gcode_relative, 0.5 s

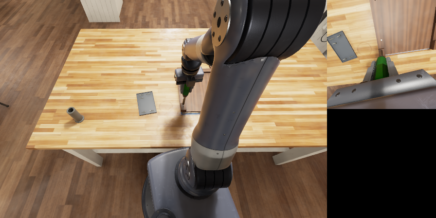R 413 -59 920, 0 -1 -100, -6 -100 1, 30. Base. Camera 6 138 1481, 50 -11 -86, -22 -98 0

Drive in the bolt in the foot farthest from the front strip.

G91 G1 X-0.3 Y0.4 Z-1.8 A0.0 B0.0 C0.0 S0.0
